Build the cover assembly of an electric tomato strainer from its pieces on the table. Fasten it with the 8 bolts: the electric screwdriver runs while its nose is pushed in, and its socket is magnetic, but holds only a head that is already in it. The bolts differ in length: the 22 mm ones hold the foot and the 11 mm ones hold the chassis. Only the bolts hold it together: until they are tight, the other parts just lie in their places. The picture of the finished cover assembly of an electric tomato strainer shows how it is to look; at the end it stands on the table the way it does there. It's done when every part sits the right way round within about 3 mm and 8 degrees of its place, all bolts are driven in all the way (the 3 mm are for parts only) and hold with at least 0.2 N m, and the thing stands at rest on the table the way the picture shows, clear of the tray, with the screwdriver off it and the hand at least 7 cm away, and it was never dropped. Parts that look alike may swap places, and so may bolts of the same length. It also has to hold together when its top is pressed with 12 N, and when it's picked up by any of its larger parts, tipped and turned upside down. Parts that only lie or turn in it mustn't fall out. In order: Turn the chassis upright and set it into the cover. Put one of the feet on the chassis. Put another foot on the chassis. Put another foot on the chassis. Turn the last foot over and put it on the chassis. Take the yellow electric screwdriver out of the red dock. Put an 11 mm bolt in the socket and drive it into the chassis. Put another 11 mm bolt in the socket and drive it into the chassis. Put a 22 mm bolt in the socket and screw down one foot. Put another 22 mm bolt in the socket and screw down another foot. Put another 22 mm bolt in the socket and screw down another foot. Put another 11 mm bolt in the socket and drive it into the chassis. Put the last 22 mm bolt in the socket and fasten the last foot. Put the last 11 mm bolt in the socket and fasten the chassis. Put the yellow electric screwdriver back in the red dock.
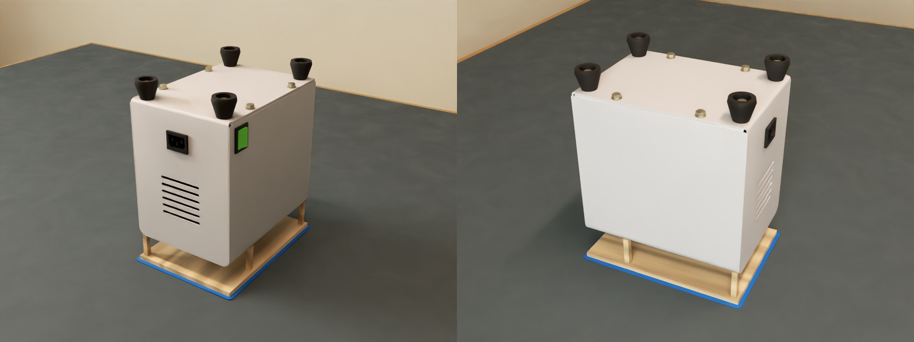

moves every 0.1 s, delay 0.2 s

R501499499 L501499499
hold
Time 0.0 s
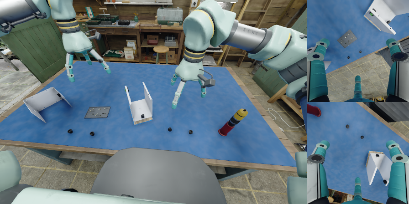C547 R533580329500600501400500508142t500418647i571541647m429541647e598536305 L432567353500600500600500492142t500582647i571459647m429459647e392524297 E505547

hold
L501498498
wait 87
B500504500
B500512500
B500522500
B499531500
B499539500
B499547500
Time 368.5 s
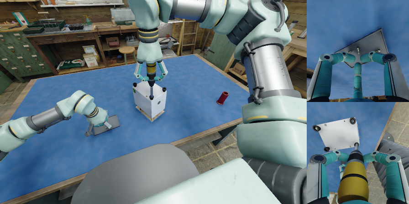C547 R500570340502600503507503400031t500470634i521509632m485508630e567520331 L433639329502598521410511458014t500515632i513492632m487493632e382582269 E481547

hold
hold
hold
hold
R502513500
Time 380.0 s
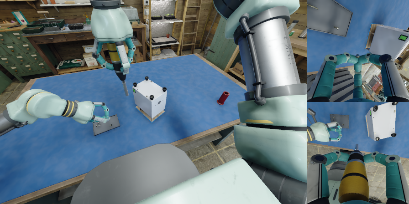C547 R477549323499600504600501503030t500470634i520510633m484509631e547503321 L447612323554577535511453587000t500508633i507496633m494497631e369573250 E481547

R502500498500500501500 L511487497531532505500
L511487497532531505500
L511487496533530505500
Ri481487485 L512487495533529506500
L513485495535527506500
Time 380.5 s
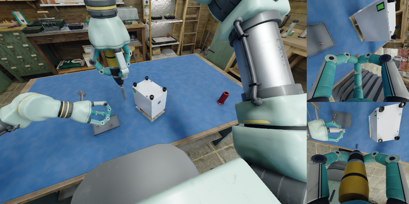C547 R475552322499600504600501507030t500470634i520510633m484509631e546504322 L451606322566565537549425545000t500508633i507496633m494497631e367575246 E481547

L514485495535526506500
L515484496536525505500
L516483496537524506500
L519483497538523506500
Rm518493487 L521482497538521506500
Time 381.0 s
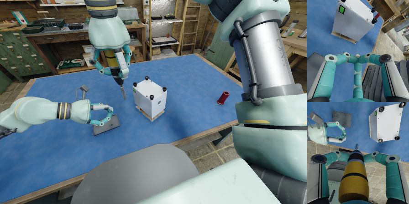C547 R475552322498600504600501507030t500470634i520510633m485509631e546504322 L456600320576552538561423482000t500508633i507496633m494497631e367578244 E481547

L524483499532517504500
L527484500524513503500
L524487501514507501500
L518490502507503501500
L510494501
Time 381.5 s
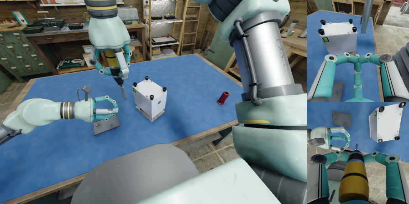C547 R475552322499600504600501507030t500470634i520510633m485509631e546504322 L465593320584539538554449433000t500508633i507496633m494497631e369582247 E481547

Ri481486485 L506497500
hold
hold
hold
hold
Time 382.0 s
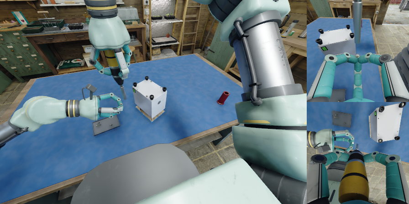C547 R475552322498600504600501507030t500470634i520510633m485509631e546504322 L469591321585537538553454429000t500508633i507496633m494497631e371582250 E481547

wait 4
Rt500516491
hold
hold
Rm517492486
hold
hold
Li489509490
hold
R501498499
R499500498
R497502497
R493505495
R491508494500500501500
R491509494
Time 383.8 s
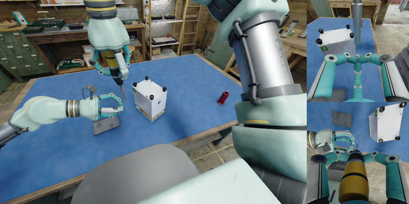C547 R475553321498600504600501507030t500470634i520510633m485509631e545505322 L469591321585537538553454429000t500508633i507496633m494497631e371582250 E481547

R494509496
R498507497
R500504498i481486484 L501498499
R501501498500507501500
R501500498500515501500
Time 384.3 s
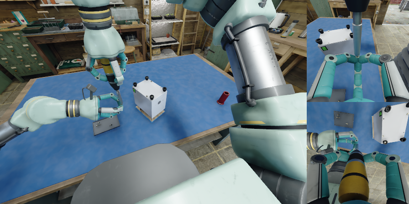C547 R471557320498600504600502507030t500470634i520510633m485509631e542507323 L470591321585537538553454429000t500508633i507496633m494497631e371582250 E481547

R501500498500521500500
R501499498500523500500
R500499498500523500500
R500499498500524500500
R500499498500524500500
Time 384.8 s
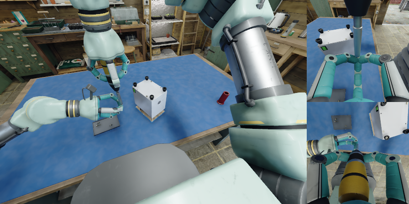C547 R471558319498600504599502487030t500470634i520510633m485509631e541508324 L469591321585538538553453429000t500508633i507495633m494497631e371583250 E481547

R500499498500524500500
R500499497500523500500
R500499497500523500500e495505503
R500499497500524500500
R501499498500524500500 L502498499
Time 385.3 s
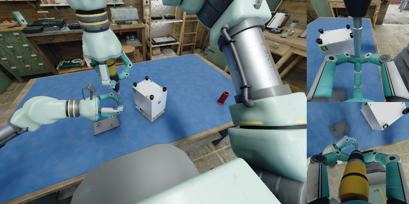C547 R470558319499600504590502457030t500470634i520510633m485509631e540508323 L469591321585537538553454429000t500508632i507496633m494497631e371583250 E481547

R501499498500524500500
R501499499500523500500
R500499499500523500500
R500499499500524500500
R499498499500524500500i480487484
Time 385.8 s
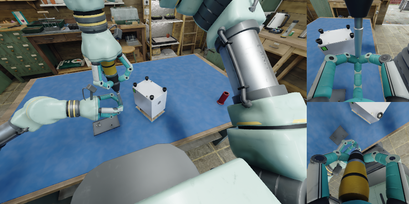C547 R470558318501600504568503427030t500470634i520510633m485509631e539509324 L470591321585537538553454429000t500508632i507495633m494497631e371583250 E481547

R500498499500524500500
R500498499501523500500t500516492
R500499499501523500500
R500498499500524500500
R500498499500524500500
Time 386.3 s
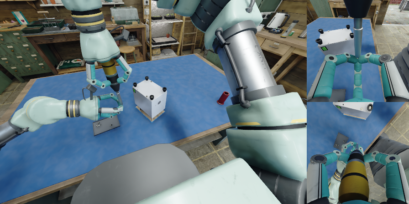C547 R469558318502600504539503408030t500470634i520510633m485509631e537509324 L470591321585537538553454429000t500508632i507495633m494497631e371583250 E481547

R500498499500524500500
R500498499500522500500
R501498499500511500500
R502498499500498500500
R503498499500489500500
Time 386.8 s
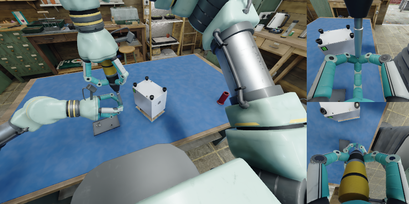C547 R469558318503600503505503400030t500470634i520510633m485509631e536510324 L470591321585537538553454429000t500508632i507495633m494497631e371583250 E481547

R503498499500486500500
R503497499500489500500
hold
hold
R501497499
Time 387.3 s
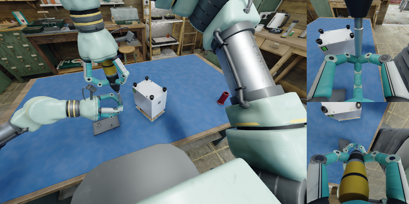C547 R469558318503600503514503401030t500470634i520510633m485509631e536509324 L470591321585537538553454429000t500508632i507496633m494497631e371583250 E481547

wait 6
R502499499
hold
R502500499
R502500499500497500500
R502499499500490500500
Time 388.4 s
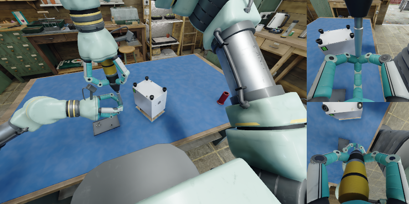C547 R469558318503600503516503401030t500470634i520510633m485509631e536509324 L469591321585537538553454429000t500508632i507496633m494497631e371583250 E481547

R502499499500483500500
R503499498501478501500 Lm512506490
R503499498500477501500
R504499498500476500500
R503498499500476500500 Lt500491494
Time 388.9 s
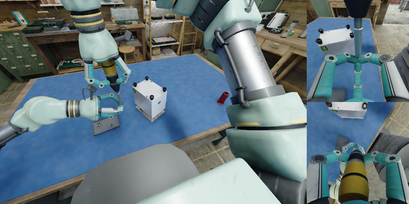C547 R469558318502600504531503405030t500470634i520510633m485509631e537509324 L470591321585537538553453429000t500508632i507495633m494497631e371583250 E481547

R503499499500476500500 Li489509491
R503499499500476500500
R503499499500477500500
R503498500500477500500 Lt500491493
R503498500500477500500 Li489509490
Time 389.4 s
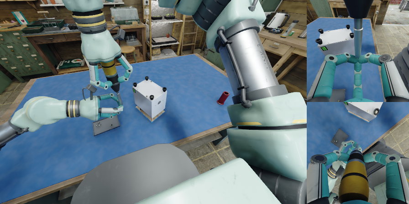C547 R470558318501600504562503422030t500470634i520510633m485509631e538508324 L470591321585537538553454429000t500508633i507496633m494497631e371583250 E481547

R503498500500476500500
R503499500500476500500
R503499500500476500500
R503499500500476500500m518492486
R503499499500476500500
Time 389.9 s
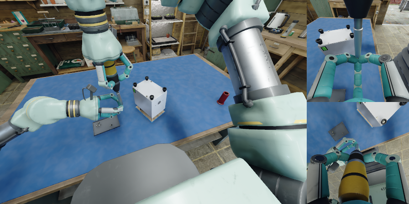C547 R470558319500600504585502448030t500470634i520510633m485509631e540508324 L470591321585537538553454429000t500508633i507496633m494497631e371583250 E481547

R503499500500477500500
R503499500500477501500
R503499500500477501500
R503498500500476500500
R503498500500476500500
